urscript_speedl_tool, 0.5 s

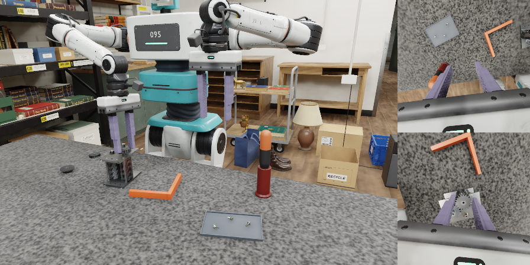R -248 327 840, 3 99 -11, -62 -7 -78, 43. L 40 198 734, 0 100 0, -89 0 46, 60. Base. Camera 451, -1 32 95, 100 3 0

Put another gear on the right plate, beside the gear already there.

speedl(in_tool([-0.002, -0.001, 0.003, 0.04, -0.04, 0.02]), a=5) # right
rq_move(194) # right
speedl(in_tool([0.000, 0.000, 0.000, 0.00, 0.00, 0.00]), a=5) # left
rq_move(135) # left
set_base([0.000, 0.000, 0.000])
